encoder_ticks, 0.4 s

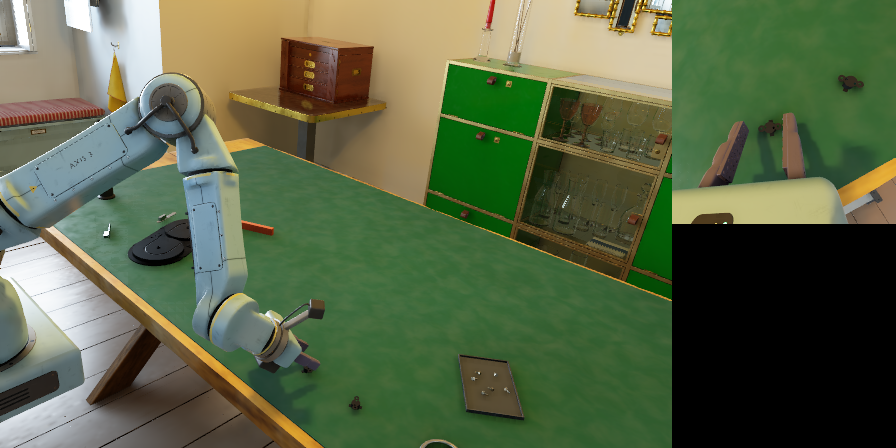R joints 26 51 -37 122 113 68 19, 447 -401 41, 71 -29 -64, -37 -93 0, 42. Torso joints 454. Base. Camera -94 -891 640, 69 59 -42, 68 -73 8
2343,2633,1625,3434,3332,2818,2260,42,454,0,0,2048

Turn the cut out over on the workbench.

2346,2653,1630,3430,3347,2831,2245,42,454,0,0,2048
